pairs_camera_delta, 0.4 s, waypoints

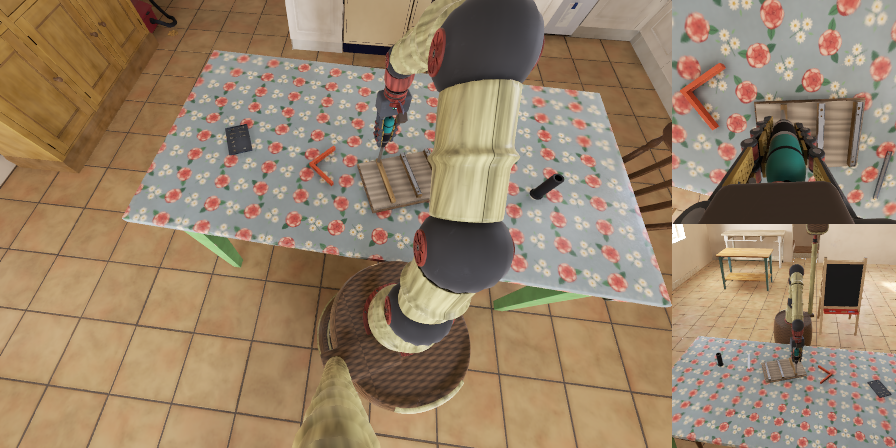R 169 -300 903, 1 39 92, 97 -22 8, 34. Base. Camera 1632, 0 -40 -91

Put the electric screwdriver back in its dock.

position x=+0 y=+0 z=+1 rotation rx=+0.2 ry=+0.6 rz=-0.2 grip=-34 | base forward=+0 left=+0 turn_left=+0.0
